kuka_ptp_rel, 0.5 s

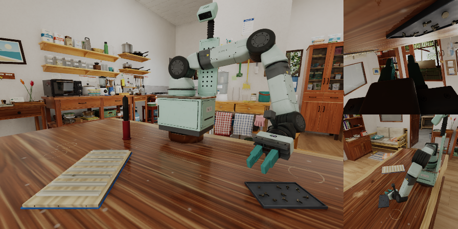R joints -95 74 -19 92 -57 56 -24, 269 378 64, 86 -31 -41, 33 94 0, 28. Camera 739 405 270, -82 -55 -16, -56 83 1

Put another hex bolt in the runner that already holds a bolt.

PTP_REL {A1 -6.82, A2 6.06, A3 -1.47, A4 -5.41, A5 -9.18, A6 -2.39, A7 2.79}
